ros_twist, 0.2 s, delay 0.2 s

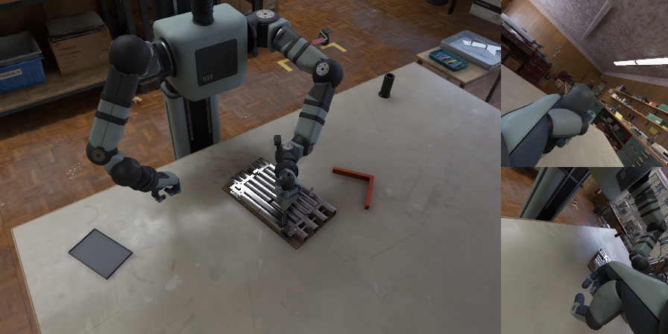R 375 -307 88, 6 2 -100, -26 97 0, 5, tips 15 27 90, 15 52 92, 5 36 62, -8 34 55. L 606 -112 190, 25 -96 9, -96 -26 -8, 0, tips 31 -55 86, 16 -28 62, 5 -27 61, -7 -24 56. Base. Camera 1101 -506 939, -59 38 -71, 54 84 1

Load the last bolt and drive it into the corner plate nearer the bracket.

right_twist: {linear: {x: 0.000, y: 0.000, z: 0.000}, angular: {x: 0.00, y: 0.00, z: 0.00}}
right_gripper: {position: 0.005}
right_thumb: {thumb_x: 0.000, thumb_y: 0.000, thumb_z: 0.000}
right_index: {index_x: 0.000, index_y: 0.000, index_z: 0.000}
right_middle: {middle_x: 0.000, middle_y: 0.000, middle_z: 0.000}
right_ring: {ring_x: 0.000, ring_y: 0.000, ring_z: 0.000}
left_twist: {linear: {x: -0.004, y: -0.004, z: -0.018}, angular: {x: 0.00, y: 0.00, z: 0.00}}
left_gripper: {position: 0.000}
left_thumb: {thumb_x: 0.000, thumb_y: 0.000, thumb_z: 0.000}
left_index: {index_x: 0.000, index_y: 0.000, index_z: 0.000}
left_middle: {middle_x: 0.000, middle_y: 0.000, middle_z: 0.000}
left_ring: {ring_x: 0.000, ring_y: 0.000, ring_z: 0.000}
cmd_vel: {linear: {x: 0.000, y: 0.000}, angular: {z: 0.00}}
